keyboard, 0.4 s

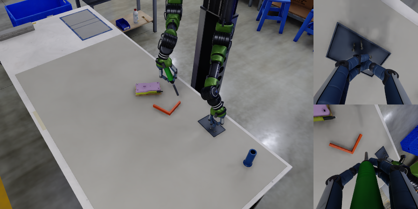R 81 990 1144, 37 91 -17, 93 -37 4, 14, tips 0 -16 145, 12 15 146, -12 16 146. L 348 1201 974, 0 100 -1, 85 -1 -52, 0, tips 0 1 142, 12 0 144, -12 0 144. Base. Camera 1995, 0 73 69, 100 0 0

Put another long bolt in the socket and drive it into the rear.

R> x14 thumb 0 1 0 middle 0 -1 0 L> a14 r17 w14 k1 q14 j13
